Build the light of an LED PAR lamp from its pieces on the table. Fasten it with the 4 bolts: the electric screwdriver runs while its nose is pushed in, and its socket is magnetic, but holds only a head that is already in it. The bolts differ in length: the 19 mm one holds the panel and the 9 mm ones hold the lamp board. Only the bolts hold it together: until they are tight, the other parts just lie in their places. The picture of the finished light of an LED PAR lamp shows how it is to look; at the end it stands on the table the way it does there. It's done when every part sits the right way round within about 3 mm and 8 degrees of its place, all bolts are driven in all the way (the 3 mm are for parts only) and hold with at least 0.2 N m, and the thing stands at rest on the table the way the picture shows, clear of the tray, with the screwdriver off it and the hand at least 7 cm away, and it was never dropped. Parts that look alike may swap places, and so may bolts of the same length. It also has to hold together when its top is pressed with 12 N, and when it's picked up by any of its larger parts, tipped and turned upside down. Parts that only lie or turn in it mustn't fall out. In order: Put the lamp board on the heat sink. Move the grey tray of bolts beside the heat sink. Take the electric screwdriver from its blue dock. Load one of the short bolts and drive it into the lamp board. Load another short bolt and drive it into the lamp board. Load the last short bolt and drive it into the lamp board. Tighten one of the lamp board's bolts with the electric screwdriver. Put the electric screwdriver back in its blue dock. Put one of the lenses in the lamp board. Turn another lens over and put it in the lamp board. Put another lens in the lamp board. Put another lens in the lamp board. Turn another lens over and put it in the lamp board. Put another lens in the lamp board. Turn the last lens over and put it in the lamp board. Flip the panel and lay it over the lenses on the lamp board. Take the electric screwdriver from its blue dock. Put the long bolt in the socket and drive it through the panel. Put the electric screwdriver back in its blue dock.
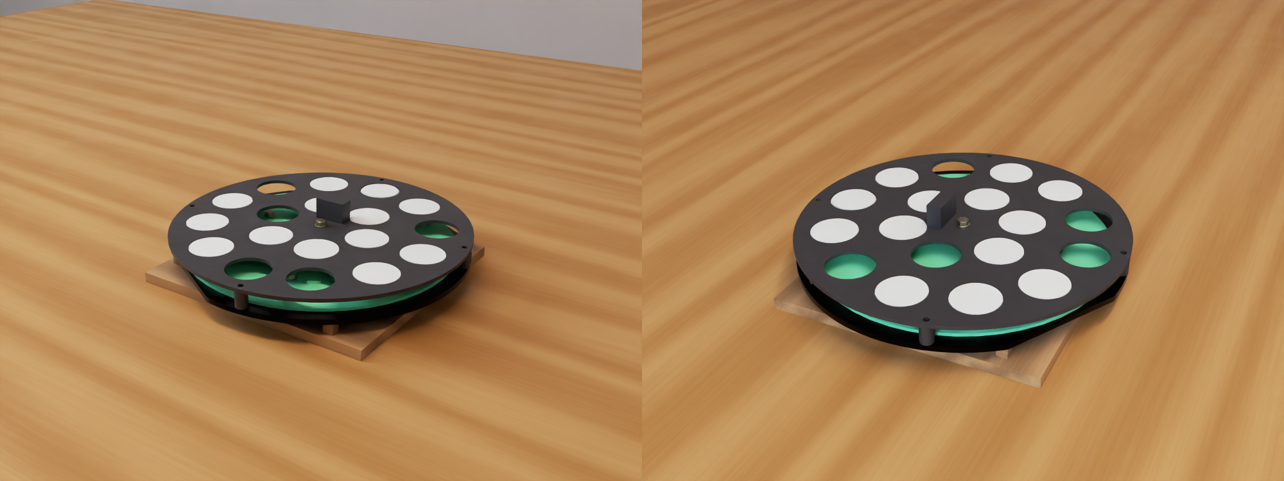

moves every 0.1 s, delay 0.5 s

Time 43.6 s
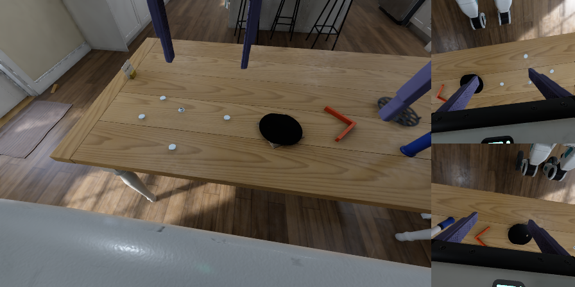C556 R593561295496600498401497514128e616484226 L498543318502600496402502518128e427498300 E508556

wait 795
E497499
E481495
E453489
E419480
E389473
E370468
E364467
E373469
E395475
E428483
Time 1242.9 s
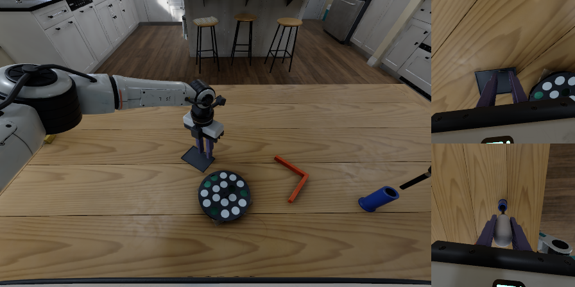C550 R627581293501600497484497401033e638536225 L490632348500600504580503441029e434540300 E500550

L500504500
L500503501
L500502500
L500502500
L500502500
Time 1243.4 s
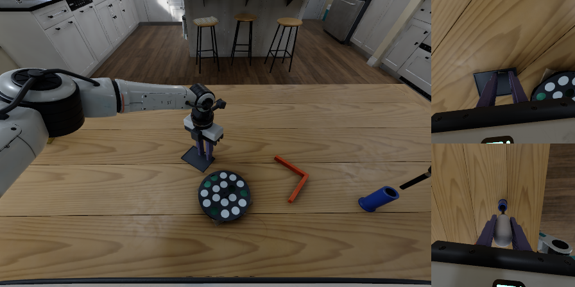C550 R627581293501600497484497401033e638536225 L489634347500600504579503439029e434542300 E500550

L499502500
L499503500
hold
L500500500
hold
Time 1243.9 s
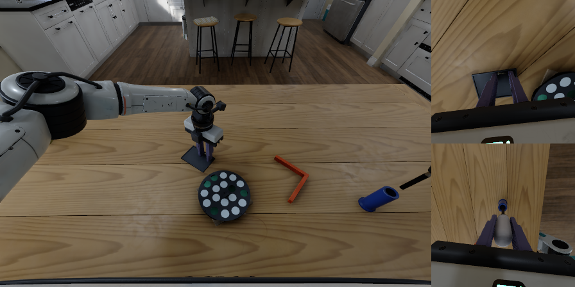C550 R627581293501600497484497401033e638536225 L490636348500600504579503439029e435543300 E500550

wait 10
L499500500500500500497
hold
hold
hold
hold
hold
L500500500500500500497
hold
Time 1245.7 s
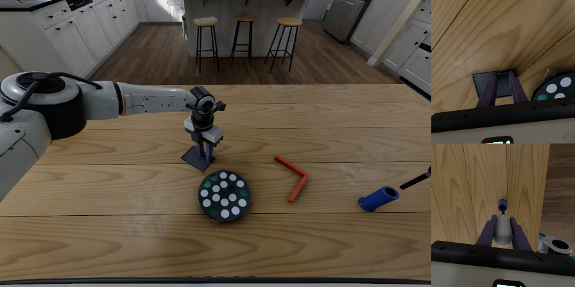C550 R627581293501600497484497401033e638536225 L489636347500600504579503439029e435543300 E500550

L500500500500500500497
hold
L500499500500500500497
L499496499
L498492498
L495494495
L492499491
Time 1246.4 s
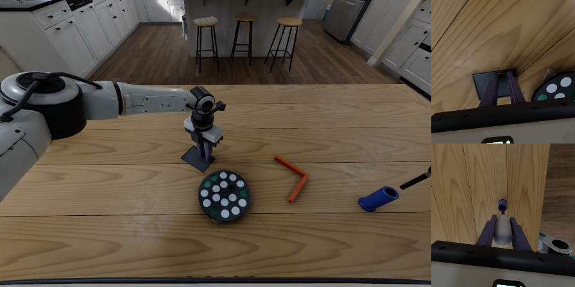C550 R627581293501600497484497401033e638536225 L489636348500600504579503439022e435543300 E500550

L493504493
L497507497500500500510
L499506499
hold
hold
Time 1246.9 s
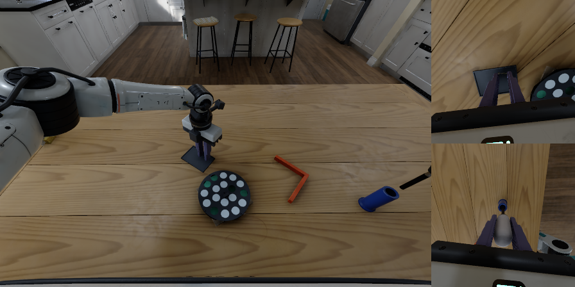C550 R627581293501600497484497401033e638536225 L487634345500600504579503439022e431540300 E500550

hold
hold
hold
L501495499500497500500
L501489499500491500500
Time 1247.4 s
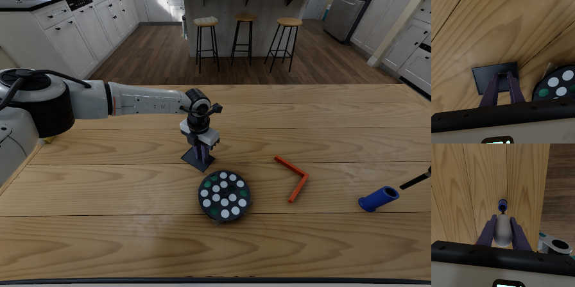C550 R627581293501600497484497401033e638536225 L486636345500600504579503439032e430541300 E500550

L501490500500480500503
L501495501500469500497
L502498501500462500500
L502498501500460500497
L502498501500460500500
L503498501500460500500
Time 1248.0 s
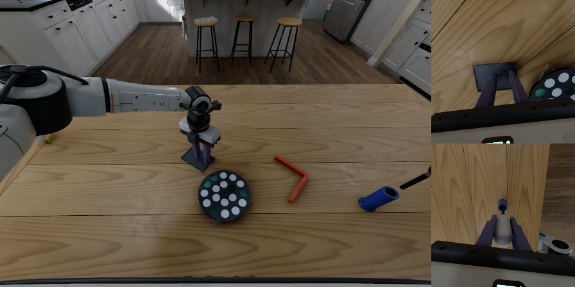C550 R627581293501600497484497401033e638536225 L486633344499600504588503452032e430539300 E500550

L503498500500460500497
L503497500500462500500
L502498500500470500500e504494500
Re500500500 L501498501500479500500
L501499501501488500497
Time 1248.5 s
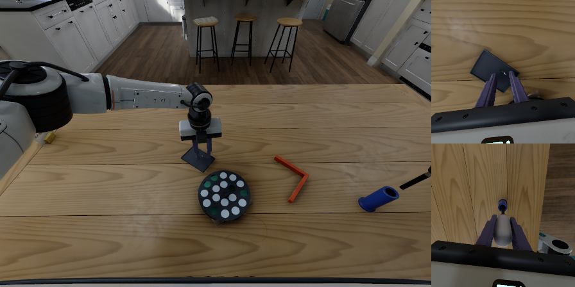C550 R627581293501600497484497401033e638536225 L485632343496600503597503524032e431538300 E500550

L500501500
hold
hold
hold
hold
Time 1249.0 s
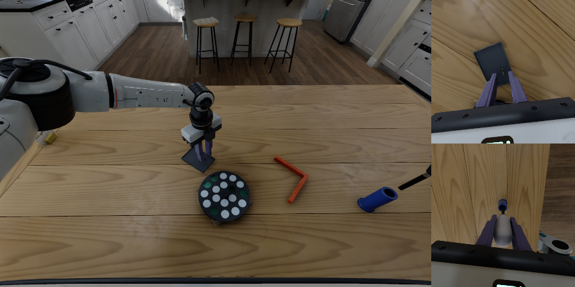C550 R627581293501600497484497401033e638536225 L485631341496600501574503568026e433537300 E500550

L500500500499500500503
hold
L500499499500500500500
hold
L500500500500500500497
L500501500500500500500
L500500500
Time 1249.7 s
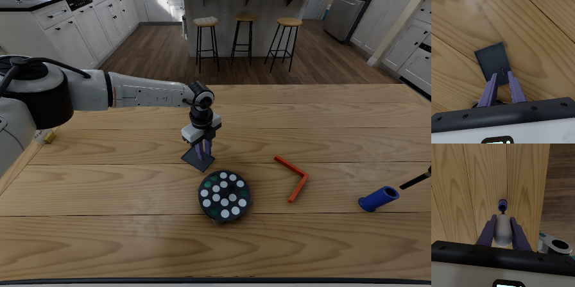C550 R627581293501600497484497401033e638536225 L485631341496600501573503568026e433537300 E500550

hold
hold
hold
hold
hold
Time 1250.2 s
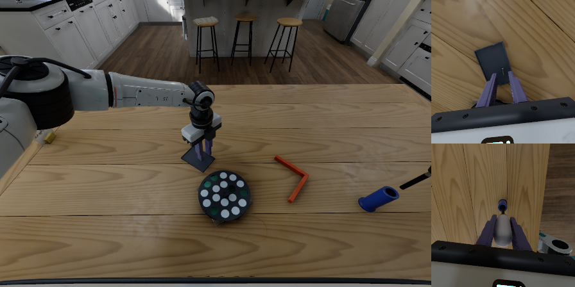C550 R627581293501600497484497401033e638536225 L485631341496600501573503568029e433537300 E500550

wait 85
L500501500500500500497
L500503500
L500504501
L500505501
L500505500
L500505500500501500497
L500505500
L499505500500500500497
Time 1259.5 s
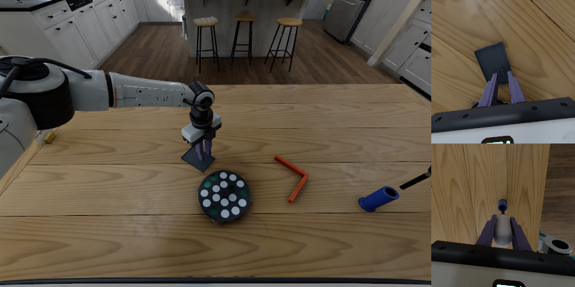C550 R627581293501600497484497401033e638536225 L485631341495600501573503568024e433538300 E500550

L499505500
L500504500500500500497
L500502500
L500502501501500500497
L500502501
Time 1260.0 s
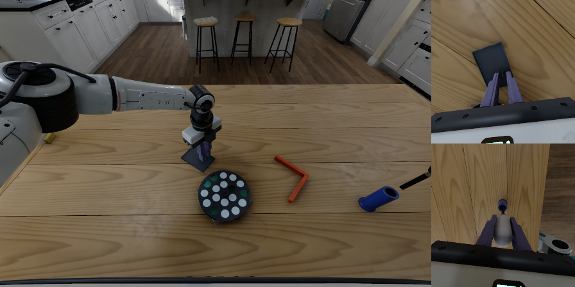C550 R627581293501600497484497401033e638536225 L485634341496600501574503567015e434539300 E500550

L500502500
L500503500
L500500500
hold
hold
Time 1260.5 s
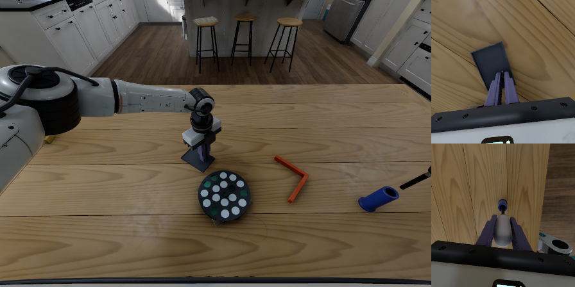C550 R627581293501600497484497401033e638536225 L485636341495600501574503568008e434540300 E500550

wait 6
L500500500500500500497
hold
hold
hold
hold
L500500500500500500497
hold
hold
L500500500500500500505
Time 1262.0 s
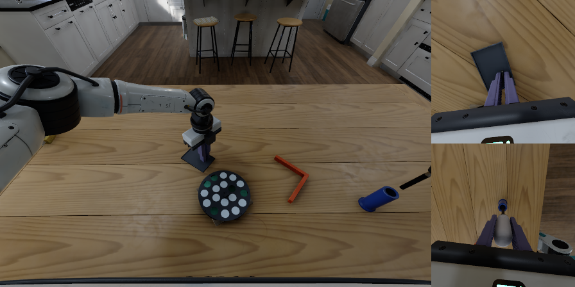C550 R627581293501600497484497401033e638536225 L485636341495600501574503568004e434540300 E500550

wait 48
R493499501500494500500 L500492500
R484499503500485500500 L499481500
R473498506500476500500 L498474502499501499500
R464499508500468500500 L497473503499503497500
R459500510500463500500 L495479507499511489500
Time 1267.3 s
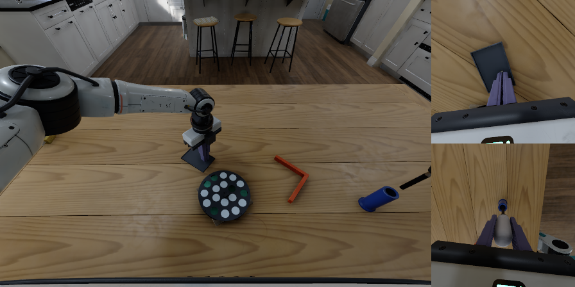C550 R627581293501600497484497401033e638536225 L485636341495600501574503568002e434540300 E500550

R458500510500462500500 L492488510499520480500
R457499510500462500500 L491495512500525474500
R456500510500462500500 L491497511503527473500
R457501511500462500500 L491497509506528472500
R458501511500462501500e489496532 L491497507509528472500
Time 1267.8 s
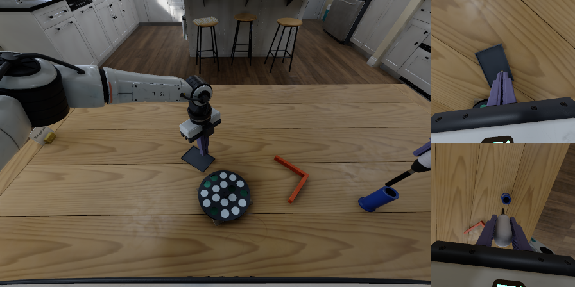C550 R614581297502600497526497403033e637535233 L484625343500600501577500564002e427535299 E500550

R458500511500462501500 L491497505513526473500
R458499510500462500500 L492496502516525473500
R457499509500462500500 L492496499518524473500
R457500511500462501500 L493496497521522474500
R457500512500462501500e477496533 L494496496524520475500
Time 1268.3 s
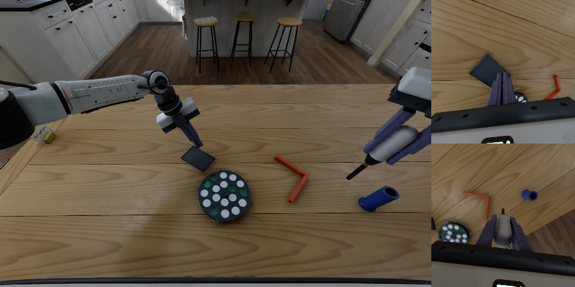C550 R590581305504600500584496446033e633534251 L480624350545589494588457521002e408550293 E500550

R457501511501462501500e476489530 L494496494525519476500
R458500511501462500500 L494496492527517476500e508520495
R458500510500461500500e471494528 L494497490529515477500
R457500510500461500500 L494498487531513479500
R457498511501462501500e469486523 L495495483533512480500
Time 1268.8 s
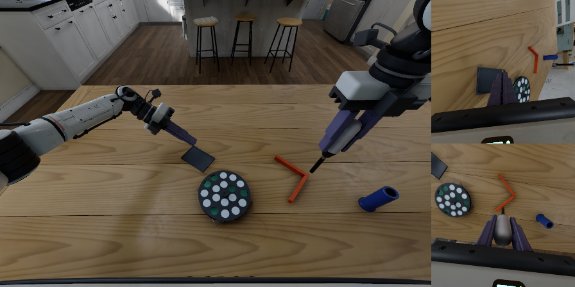C550 R565582312503600502599496516033e621533271 L478622352580559491553422466002e405565286 E500550

R458500510500462501500 L497496478535510482500
R458500511500462501500 L500498475535508483500
R457501511501462500500 L502499475533507486500
R457500511501461500500 L505499476529505488500
R457500510500461501500 L512499481519503493500
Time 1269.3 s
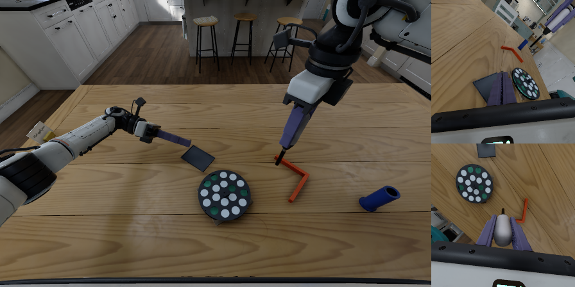C551 R539582318501600504562496578033e605528286 L475617347596527488505443418002e407575282 E500550

R456500510500462501500 L520500488508502497500
R457500511501462501500 L523500494
R458500511501461500500 L522500495
R460500510501463500500 L515500497
R463500509501465501500
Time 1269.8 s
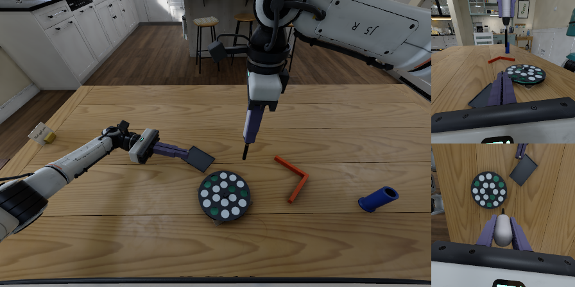C550 R514583322499600503493497600033e583528297 L477615333599508486486500401002e400584271 E500550

R474504507501475501500
R486510504501487500500 L500500500
R495510502500495500500
hold
hold
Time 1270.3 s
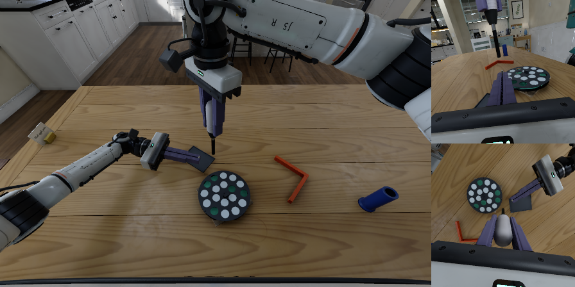C550 R491584326497600501429497571033e561528300 L487615330599507484484504401002e402586271 E500550

hold
hold
hold
hold
hold
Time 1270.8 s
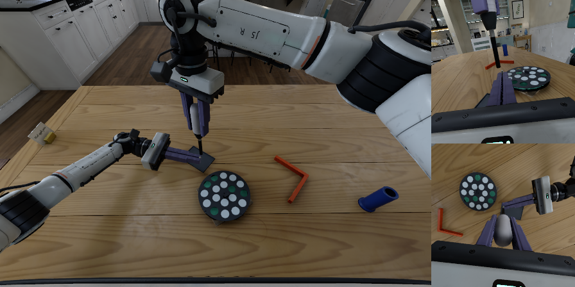C550 R486587327496600500417497556033e557530300 L487615330599508485484504401002e402586270 E500550

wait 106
R500500499
R499501498
R498502497
R498503496
R498503496
R499502498 L500499500
hold
R500501499
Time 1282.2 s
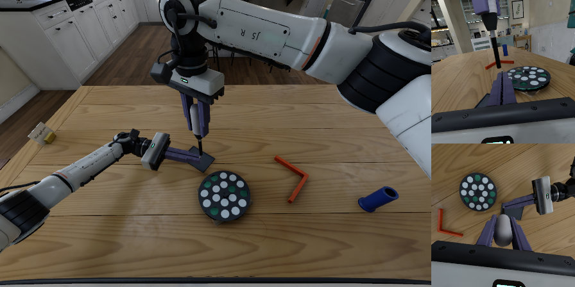C550 R485588326496600500418497557033e557530300 L487615330599508485484504401002e402586271 E500550

R500502499
R500502500
R501502500500503500500
R500502500500516500500
R500502500500529500500 L500498500
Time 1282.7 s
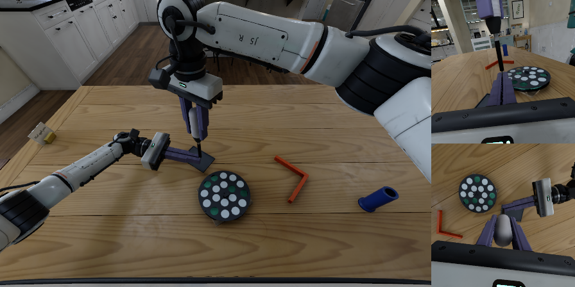C550 R485589325496600500418497557033e557531300 L487615330598508485484504401002e402586270 E500550

R500501499500534500500
R500501499500534500500 L499498499
R501501499500534499500 L500498499
R500501500500535499500 L501498500
R500502500500535499500
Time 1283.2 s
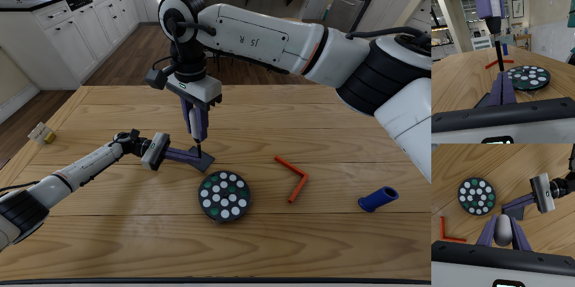C550 R484590326496600501433497574033e557531300 L486615330598508485484504401001e402586270 E500550

R500502500500535500500 L500498500
R500501500500534500500
R500501500500534500500
R500501500501535500500
R500501500501532500500
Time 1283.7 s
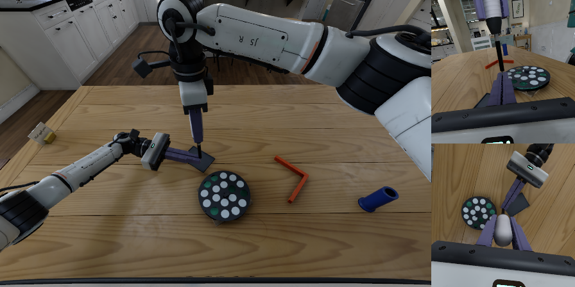C550 R485590327498600503491497600033e557530300 L487615330598508485484504401002e402586270 E500550

R501501500500519499500
R501502500
hold
hold
hold
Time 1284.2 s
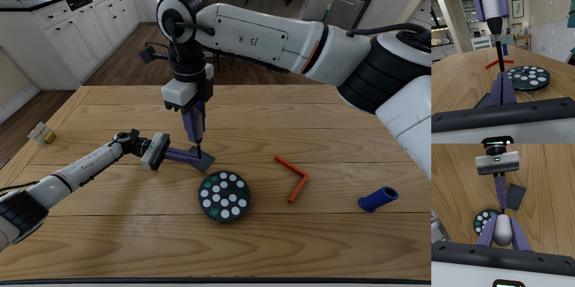C550 R485590329500600504552497585033e557530300 L486615330598508485484504401002e402586270 E500550

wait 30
R501500500
R501498500
R501497500
R500498501
R499500501
R499501500
R499502500
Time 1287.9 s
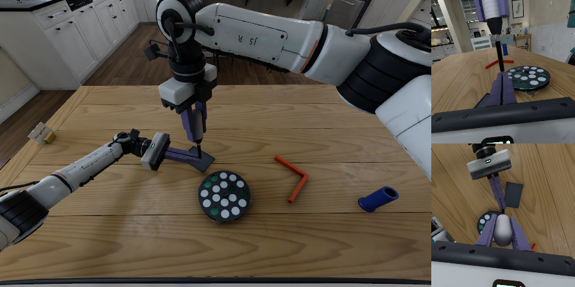C550 R486590329501600504557496582033e557530300 L487615330598508485484504401002e402586270 E500550

R500502500
R500502500500494501500
R500502500500483501500
R500501500500474500500
R500501500500471500500
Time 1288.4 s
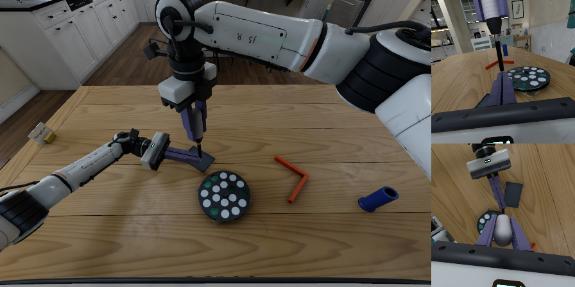C550 R486590329501600504557496582033e556530300 L486615330598508485484504401002e402586270 E500550

R500501500500470500500
R500501500500470500500
R500501500500470500500
R500501500500470500500
R501501500500470500500
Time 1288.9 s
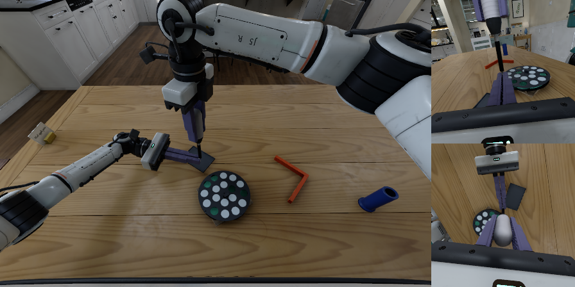C550 R485590329500600504531497595033e557530300 L486615330598508485484504401002e402586270 E500550

R501501500500471500500
R501502499500471499500
R500502499500470499500
R500501500500470500500
R500501500500470500500
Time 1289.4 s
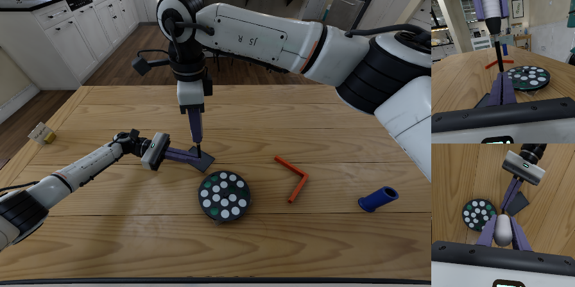C550 R484590327497600503476497597033e557530300 L487615330598508485484504401002e402586270 E500550

R500501500500476500500
R500501499500488500500
hold
hold
R500500500500500500500
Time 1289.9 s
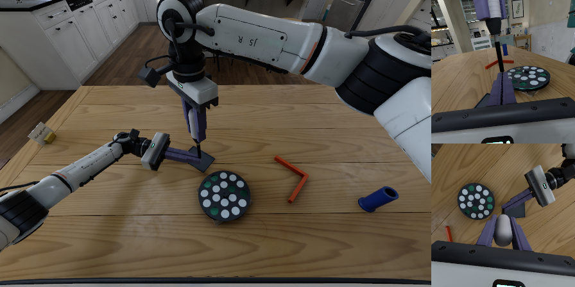C550 R484590326496600501428496569033e557531300 L486615330598508485484504401002e402586270 E500550

hold
hold
hold
hold
hold
